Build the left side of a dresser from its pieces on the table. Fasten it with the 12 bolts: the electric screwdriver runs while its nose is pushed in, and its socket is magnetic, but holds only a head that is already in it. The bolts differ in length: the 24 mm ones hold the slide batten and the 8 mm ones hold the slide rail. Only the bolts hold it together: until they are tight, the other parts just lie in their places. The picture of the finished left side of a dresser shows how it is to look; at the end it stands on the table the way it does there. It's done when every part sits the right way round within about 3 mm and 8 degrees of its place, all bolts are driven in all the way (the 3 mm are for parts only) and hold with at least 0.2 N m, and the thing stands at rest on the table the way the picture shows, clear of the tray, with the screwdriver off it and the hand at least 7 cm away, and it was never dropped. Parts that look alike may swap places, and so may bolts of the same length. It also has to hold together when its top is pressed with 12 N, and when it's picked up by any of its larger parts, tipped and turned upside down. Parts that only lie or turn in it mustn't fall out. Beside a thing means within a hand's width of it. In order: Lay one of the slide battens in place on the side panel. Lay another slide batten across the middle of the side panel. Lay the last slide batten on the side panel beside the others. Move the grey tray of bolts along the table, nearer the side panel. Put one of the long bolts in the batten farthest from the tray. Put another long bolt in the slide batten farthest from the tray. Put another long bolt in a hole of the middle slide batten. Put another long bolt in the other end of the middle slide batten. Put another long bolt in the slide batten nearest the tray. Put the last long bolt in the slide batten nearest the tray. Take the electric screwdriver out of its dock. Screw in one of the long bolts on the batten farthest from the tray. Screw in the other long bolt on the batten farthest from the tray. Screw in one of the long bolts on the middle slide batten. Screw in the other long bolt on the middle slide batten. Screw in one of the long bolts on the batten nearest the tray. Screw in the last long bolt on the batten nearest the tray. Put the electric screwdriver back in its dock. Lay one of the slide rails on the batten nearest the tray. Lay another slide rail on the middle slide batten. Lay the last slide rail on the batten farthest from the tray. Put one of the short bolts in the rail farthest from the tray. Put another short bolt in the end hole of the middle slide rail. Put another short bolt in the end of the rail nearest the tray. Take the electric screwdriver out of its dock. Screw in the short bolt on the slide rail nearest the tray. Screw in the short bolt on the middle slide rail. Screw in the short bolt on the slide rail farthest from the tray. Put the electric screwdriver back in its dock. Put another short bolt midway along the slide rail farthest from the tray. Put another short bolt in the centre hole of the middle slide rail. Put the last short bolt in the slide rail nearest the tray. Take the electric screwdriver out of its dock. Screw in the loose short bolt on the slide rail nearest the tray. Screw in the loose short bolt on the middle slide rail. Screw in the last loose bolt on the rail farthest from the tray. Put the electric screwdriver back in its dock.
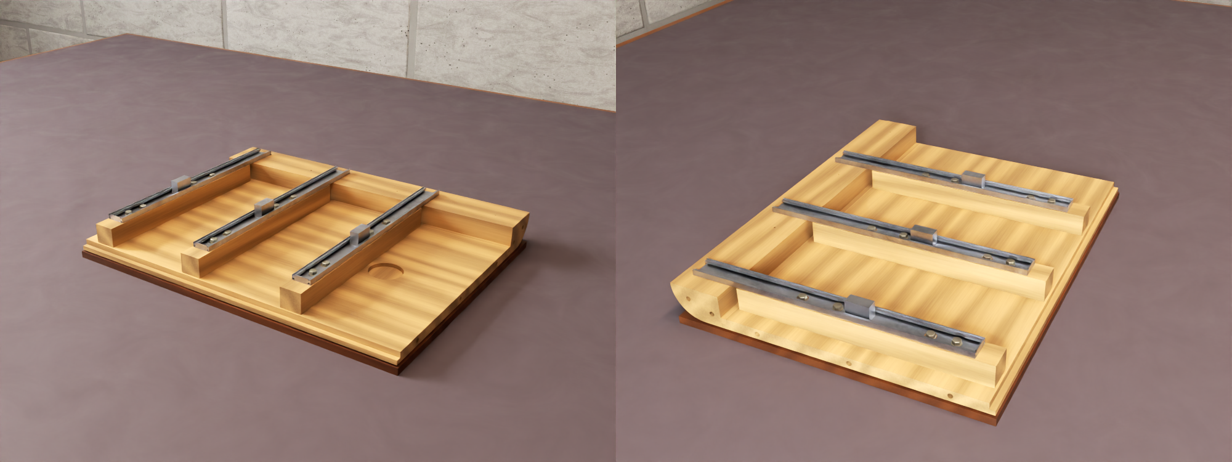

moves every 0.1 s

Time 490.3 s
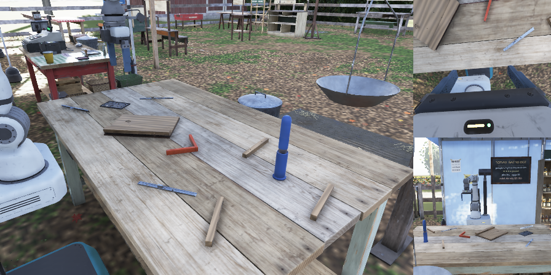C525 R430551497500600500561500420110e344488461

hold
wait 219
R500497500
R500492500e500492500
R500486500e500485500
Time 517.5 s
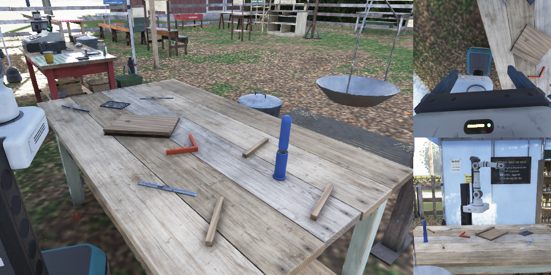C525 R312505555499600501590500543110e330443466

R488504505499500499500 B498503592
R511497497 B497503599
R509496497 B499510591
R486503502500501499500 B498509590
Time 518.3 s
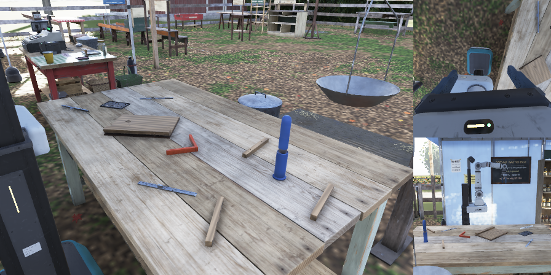C525 R265506535501600500563500578110e326443464

R510499505500502500500 B498507580
R514496504500502501500 B501512574
R496502502500502500500 B500513568
R498503504500502499500 B498509561
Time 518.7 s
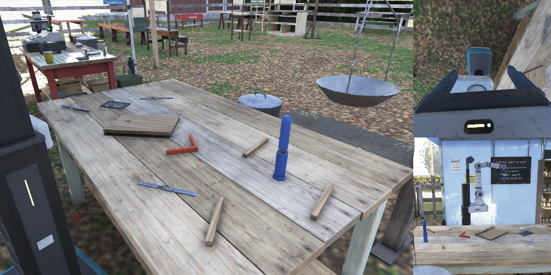C525 R252507523501600500550499587110e325443462

R516497509500502501500 B500510560
R508498506500502501500 B501513553
R495503502500502499500 B500512548
R506500507500502500500 B501511546
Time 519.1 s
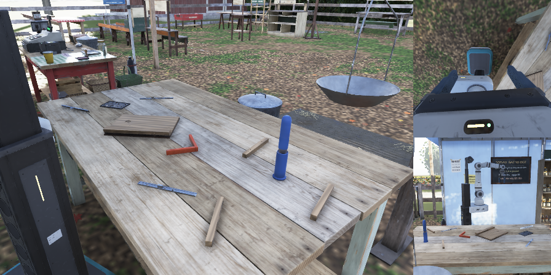C525 R248507515501600500541500591110e324443461

R511498509500502501500 B503512540
R501501505500503500500 B503513532
R501501507500503499500 B502511526
R510499510500503500500 B503512522
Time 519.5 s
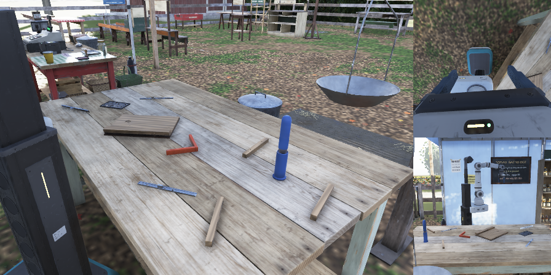C525 R247506513500600500538500592110e324443460

R508499509500503500500 B503512513
R503501508500503499500 B499512504
R507500512500503500500 B492512495
R513499513500504501500 B483512485
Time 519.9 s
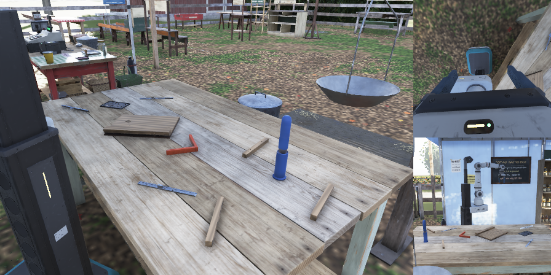C525 R251506517501600500543500590110e325443459

R512499510500504500500 B475511481
R509500509501503500500 B468510476
R508500510501503500500 B462510469
R510500510500503500500 B457510461
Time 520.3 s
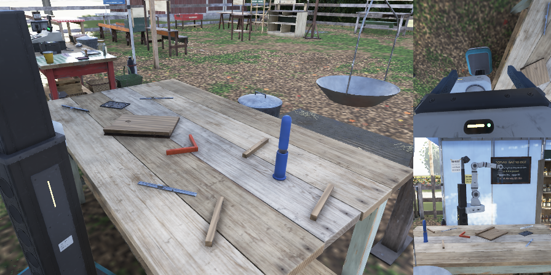C525 R274506521500600500556500583110e338443453

R511499508500503500500 B453508457
R509500509500503500500 B450508451
R509500509500503500500 B449508447
R508499505 B449508445
